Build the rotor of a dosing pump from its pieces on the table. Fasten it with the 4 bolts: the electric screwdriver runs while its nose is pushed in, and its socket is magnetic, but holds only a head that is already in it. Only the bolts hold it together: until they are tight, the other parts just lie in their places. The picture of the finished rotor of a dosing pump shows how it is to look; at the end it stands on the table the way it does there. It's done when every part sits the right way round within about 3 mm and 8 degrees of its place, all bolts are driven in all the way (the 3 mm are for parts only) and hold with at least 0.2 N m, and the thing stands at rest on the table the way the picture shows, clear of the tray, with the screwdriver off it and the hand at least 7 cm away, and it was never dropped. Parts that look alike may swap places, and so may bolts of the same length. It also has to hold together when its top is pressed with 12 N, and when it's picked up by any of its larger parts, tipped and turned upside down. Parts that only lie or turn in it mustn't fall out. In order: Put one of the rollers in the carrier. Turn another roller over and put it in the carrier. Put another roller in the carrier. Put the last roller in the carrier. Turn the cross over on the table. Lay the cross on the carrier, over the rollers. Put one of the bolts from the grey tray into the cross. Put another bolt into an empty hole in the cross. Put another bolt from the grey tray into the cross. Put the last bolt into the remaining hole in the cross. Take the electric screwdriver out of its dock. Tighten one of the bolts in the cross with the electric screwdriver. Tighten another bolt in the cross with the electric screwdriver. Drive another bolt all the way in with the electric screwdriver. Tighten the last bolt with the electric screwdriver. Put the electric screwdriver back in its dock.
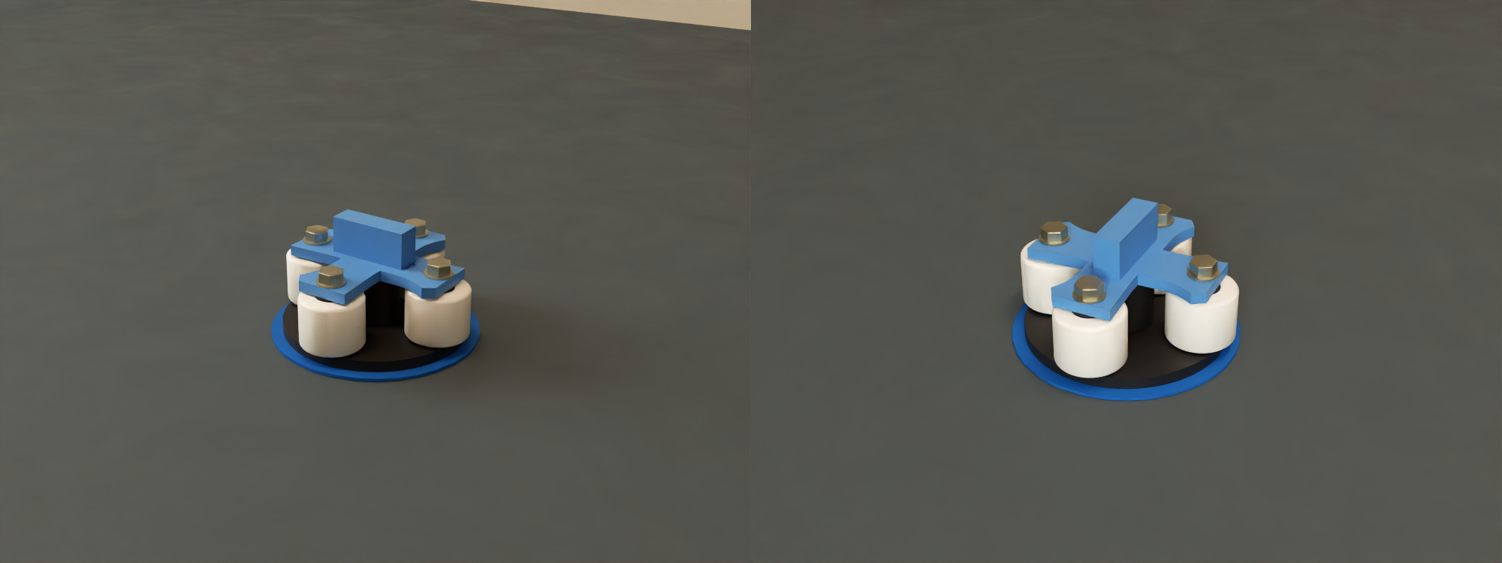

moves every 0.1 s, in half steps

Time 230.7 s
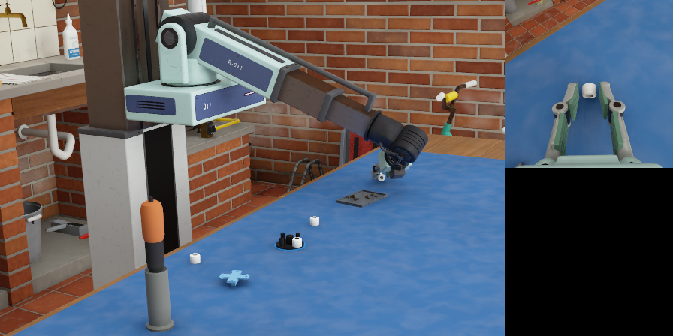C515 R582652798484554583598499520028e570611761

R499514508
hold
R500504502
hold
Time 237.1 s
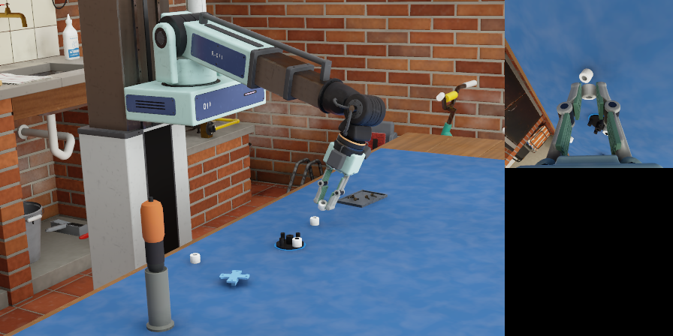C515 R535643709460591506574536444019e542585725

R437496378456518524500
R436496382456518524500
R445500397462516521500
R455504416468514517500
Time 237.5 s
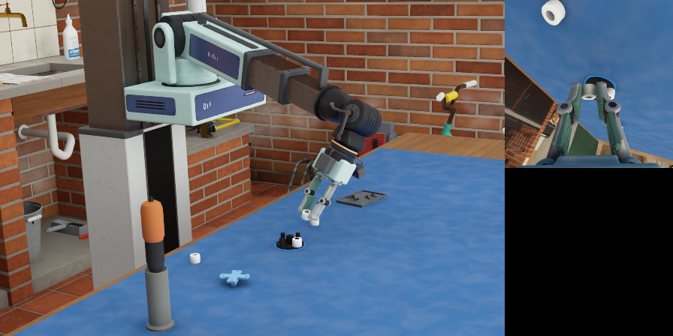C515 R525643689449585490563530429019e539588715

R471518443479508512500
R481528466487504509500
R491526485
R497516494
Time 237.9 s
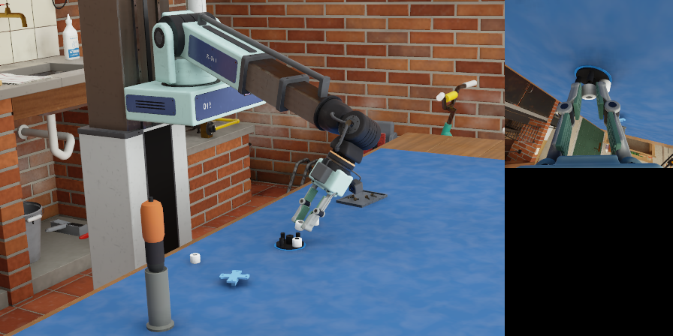C515 R522646684444582485560527425019e539593711

hold
hold
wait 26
R498500500502500500500
R498502498504502502500
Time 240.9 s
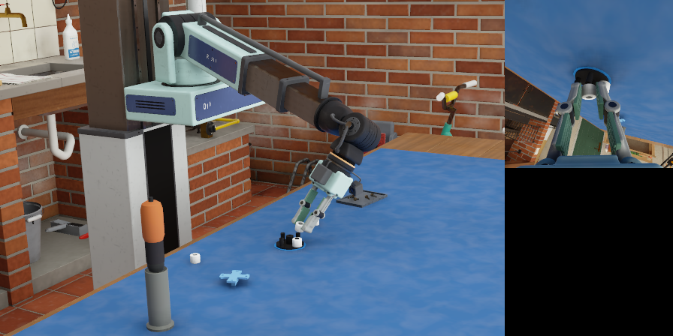C515 R522647683444582485560527425019e539593711

R498504496508502505500
R498508496509500507500
R500508498507500507500
R500510500
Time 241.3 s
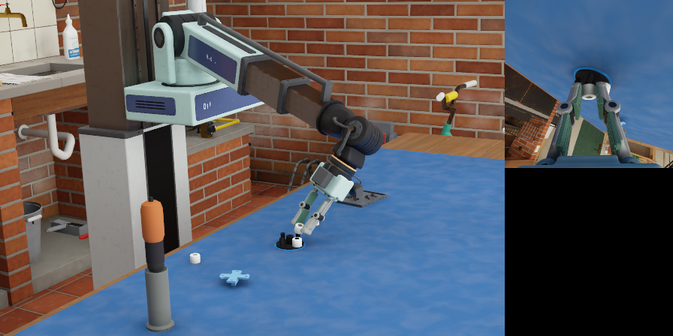C515 R522648683442581489559532426019e540595708

R500508502
R498506504498500498500
R498502504493500493500
R495500506485500489500
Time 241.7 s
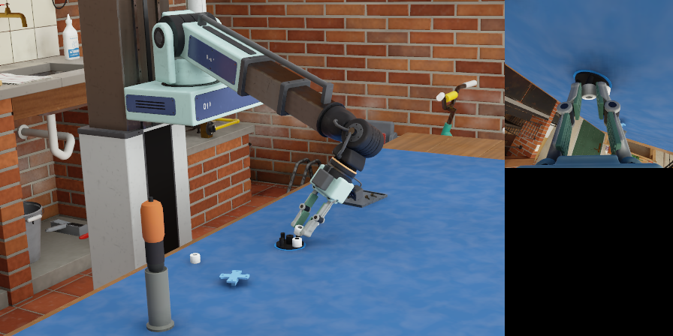C515 R522649683442581488559531426019e540596709

R495500508479500484500
R495502508478500482500
R495502506476500480500
R498502504476500482500
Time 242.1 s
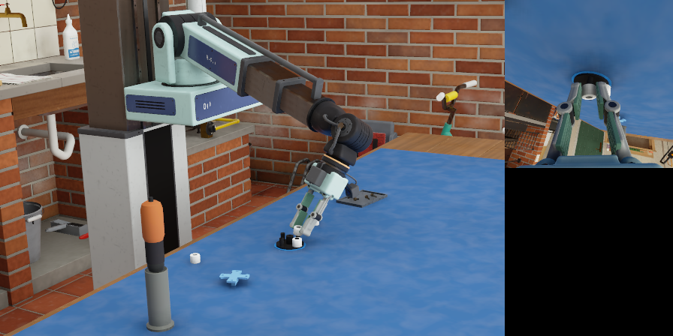C515 R521649684451584478561516423019e535594716

R498502504478500482500
R498502502481500486500
R500502502485500489500
R500502500
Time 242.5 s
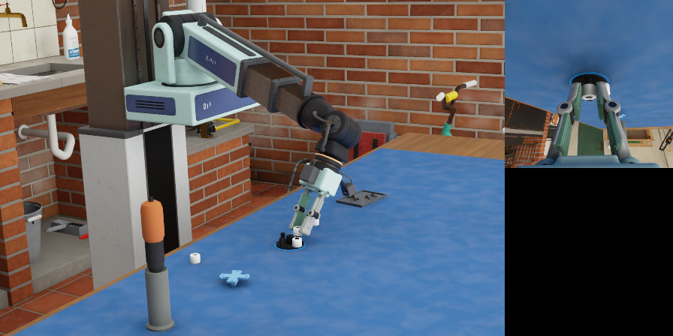C515 R521649684458585468562501422019e530593722

hold
hold
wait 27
R500502500
R500508500
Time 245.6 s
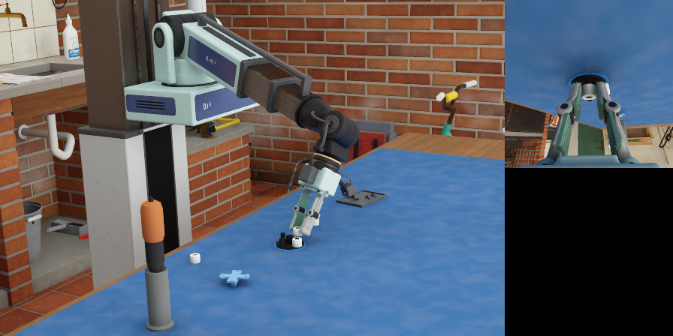C515 R521649684459585466562499422019e529593723

R500514502
R500518502
R500518502500500502514
R500512502500500502507
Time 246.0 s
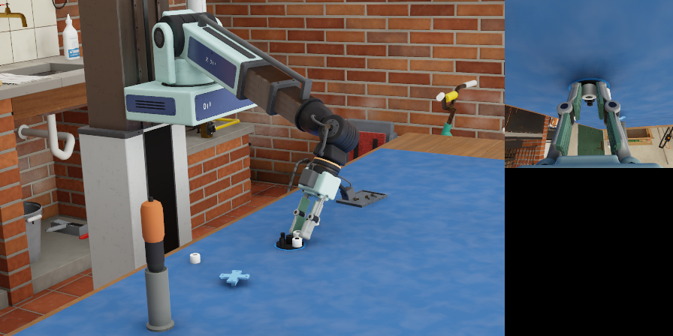C515 R521652685459585466562499422019e529596723

hold
hold
R500500500
hold
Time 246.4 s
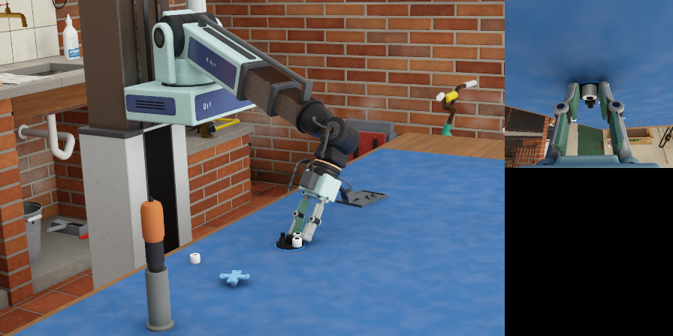C515 R521653685459585466562499422026e530597723

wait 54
R500498500
R506484505
R513464511
R517450516502500498500
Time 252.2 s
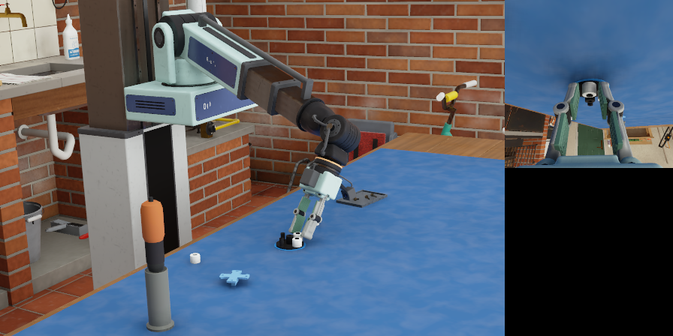C515 R522651685459585466562499422027e530595724

R514446519505500494500
R513462535511500485500
R517478556520500474509
R522492584532500461500
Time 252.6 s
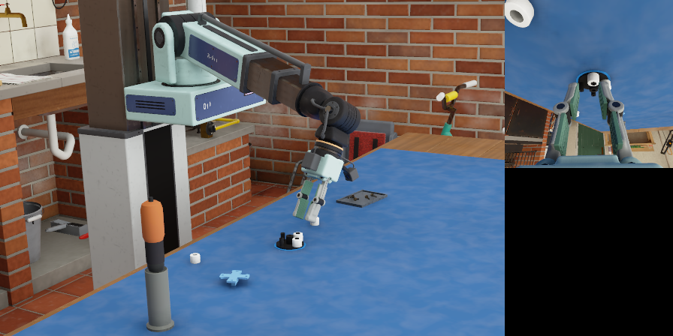C515 R524643691465589471562499422026e529586727

R527498603539500449500
R529500605539500447500
R528502593534500453500
R522514566525500466500
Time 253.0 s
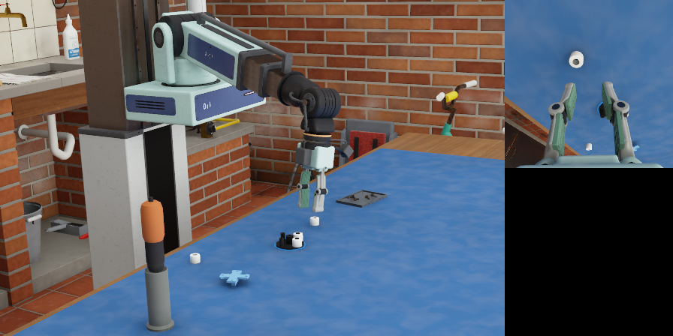C515 R528643708491599492562499422035e519581732

R514526539516500479500
R506526519509500489500
R503516508
hold
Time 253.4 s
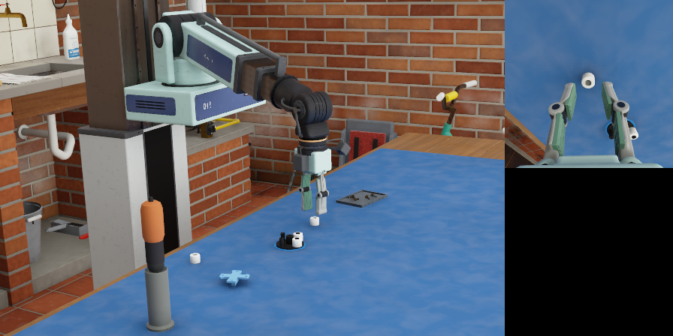C515 R530647713500600499562499422035e516583733

hold
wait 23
R500502500
R500512500
R498528498
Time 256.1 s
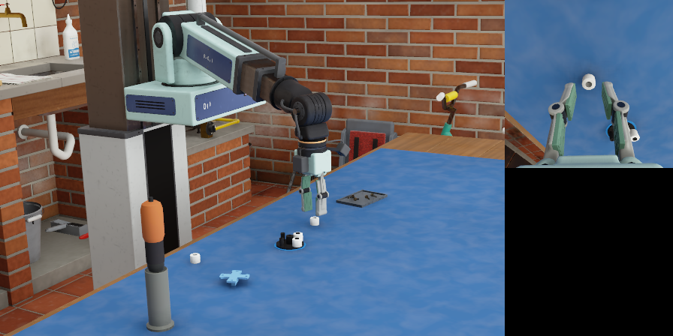C515 R530648713500600499562499422035e516584733

R498536498
R496536500
R498526500
hold
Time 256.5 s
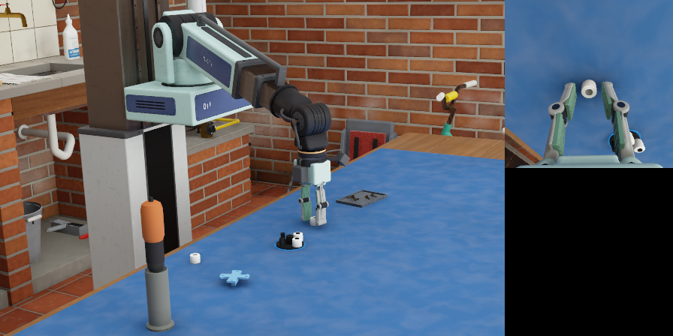C515 R529654713500600499562499422035e515589733

hold
R500500500500500500473
hold
hold
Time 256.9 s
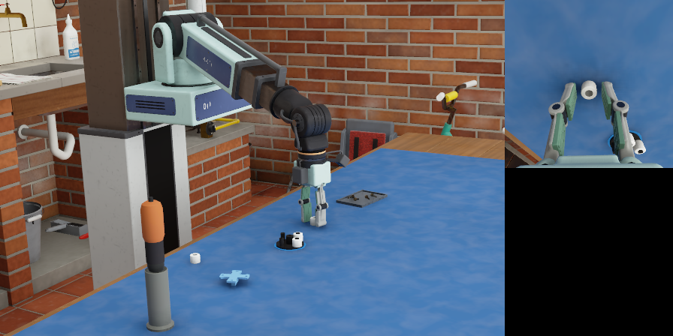C515 R529654713500600499562499422025e515589733

hold
hold
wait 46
R500492500
R498470500
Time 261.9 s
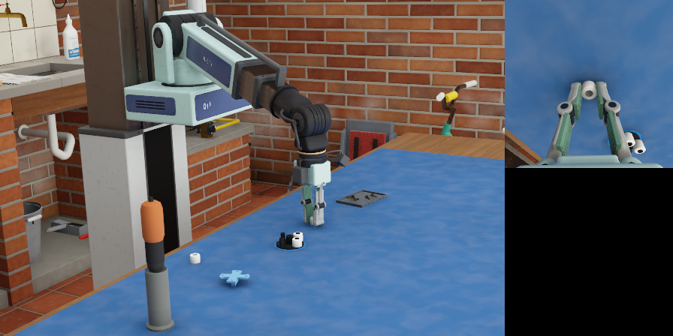C515 R529653713500600499562499422019e515589733

R495452493498500500500
R486442481496500498500
R475450462493500493500
R459466438489500491500
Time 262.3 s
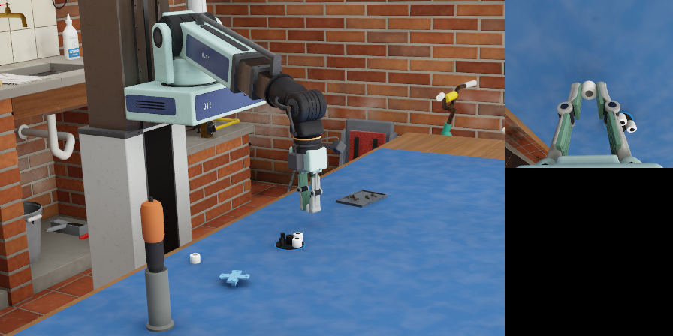C515 R527644709503600497562496422019e513582732

R447482417483500486500
R439492402481500486500
R435496396479500484500
R433498396477500484500
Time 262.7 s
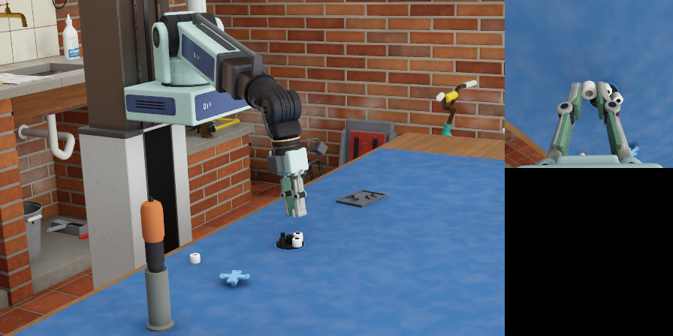C515 R517643693511598487561483423019e502581723

R436498404479500486500
R445500419481500488500
R459508438487500491500
R475522462
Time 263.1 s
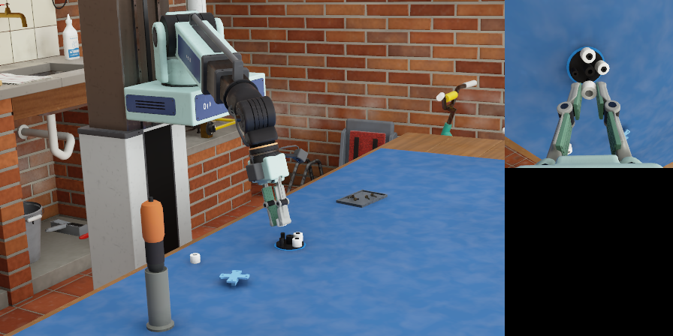C515 R509643679519596478560471425019e491582716

R488530479496502498500
hold
hold
R500502500
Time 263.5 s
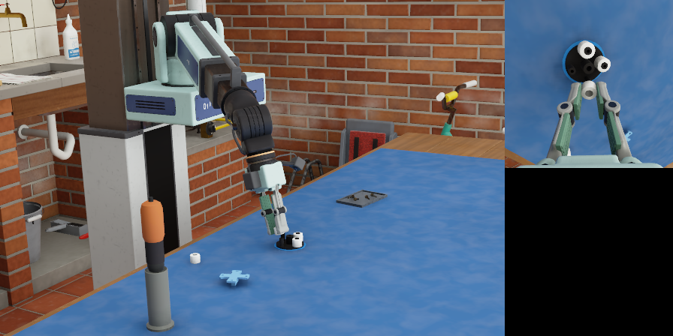C515 R508647677519595476559470425019e489586714

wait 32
R500504500496498498500
R500508500491498493500
R500512500487500491500
R500512500
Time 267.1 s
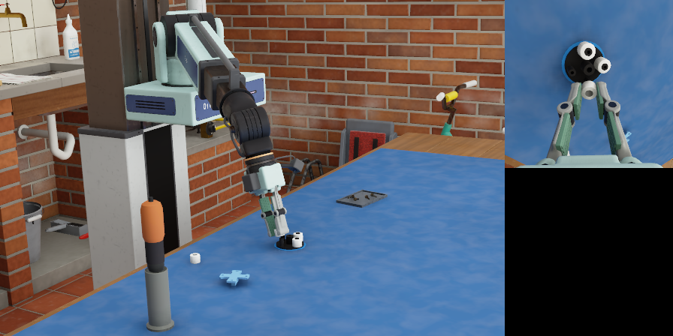C515 R508648677522594473558465427019e488587716

R502510498
R502508496500500500500
R504506496506500505500
R505502494513500509500
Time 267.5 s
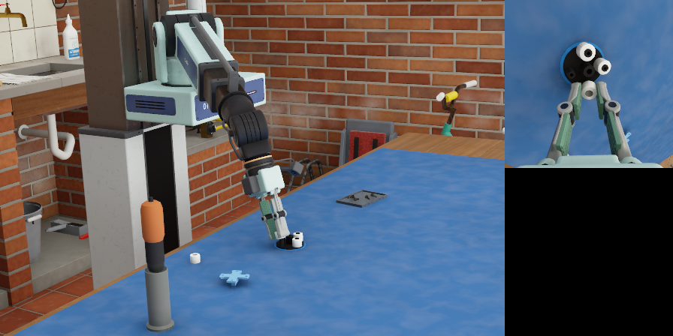C515 R508649677523593471558463427019e488589716

R505502492519500514500
R505502492524500518500
R505502494524500520500
R505502494524500518500
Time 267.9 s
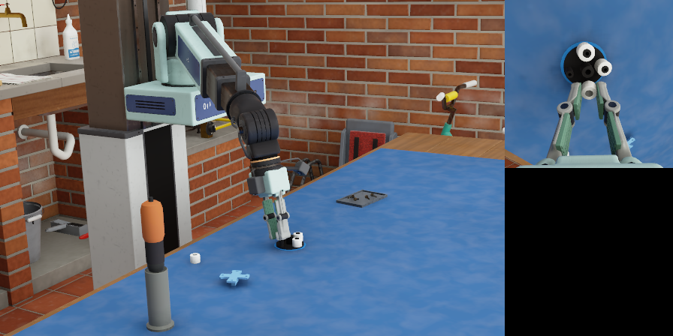C515 R509649676513598483561479423019e493587709

R504504496522500518500
R502504496521500514500
R502504498517500512500
hold
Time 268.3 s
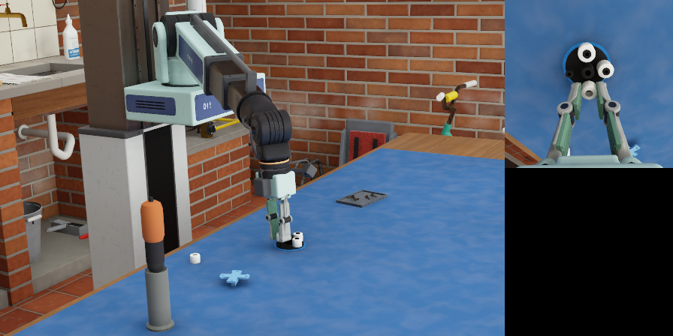C515 R509650676504600495562494422019e498587701

hold
hold
hold
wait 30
R500504500
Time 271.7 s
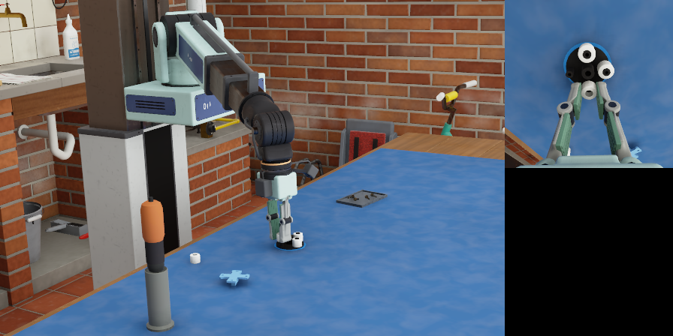C515 R509650676503600497562496422019e499587700

R498510500
R498516500500500502500
R500518500
R500514500502500502514
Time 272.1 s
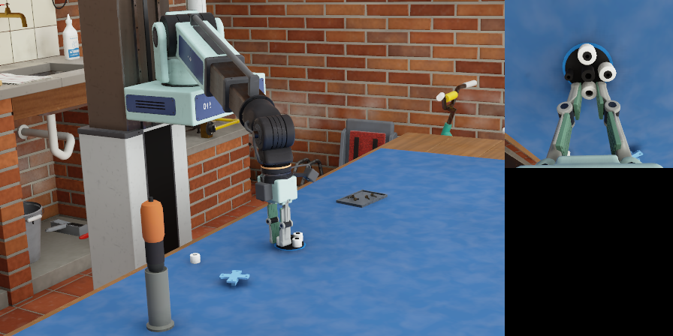C515 R509652676502600497562496422019e499589700

R500510500502500500507
hold
hold
hold
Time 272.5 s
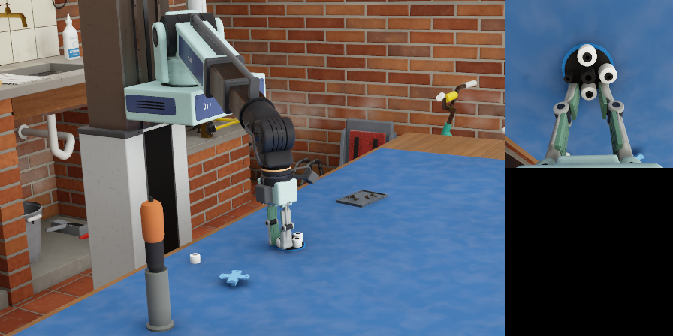C515 R509653676502600498562497422026e499590700

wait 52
R500484500
R500460500
R496444500500502500500
R488440497500508500500
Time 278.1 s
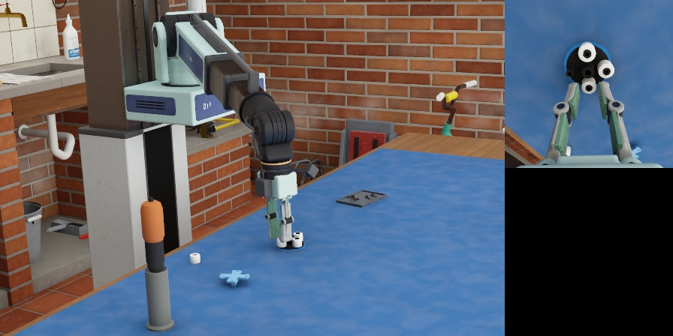C515 R509648676502600498562497421026e499585700

R469456491500522500500
R447472483500540500509
R422490473502560500500
R405500465502574500500
